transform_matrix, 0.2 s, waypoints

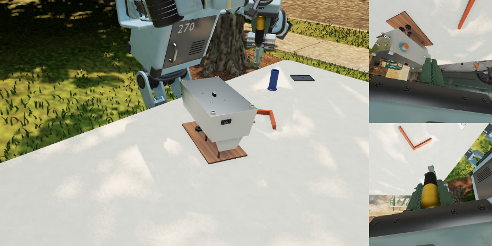R 468 -35 384, -25 43 -87, -88 -48 1, 31. L 419 50 233, 35 -63 -69, 87 49 0, 2. Base. Camera 1072 -947 620, -63 59 -51, 67 74 1
right matrix: 0.414 -0.875 -0.250 0.468 -0.761 -0.484 0.433 -0.035 -0.500 0.011 -0.866 0.384; gripper: 0.031
left matrix: -0.340 0.872 0.354 0.419 0.599 0.490 -0.633 0.050 -0.725 -0.003 -0.688 0.233; gripper: 0.002
base: 0.000 0.000 0.000

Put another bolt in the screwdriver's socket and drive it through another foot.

right matrix: 0.415 -0.875 -0.250 0.468 -0.760 -0.484 0.434 -0.035 -0.501 0.010 -0.865 0.385; gripper: 0.000
left matrix: -0.339 0.871 0.354 0.419 0.598 0.490 -0.634 0.050 -0.727 -0.003 -0.687 0.233; gripper: 0.000
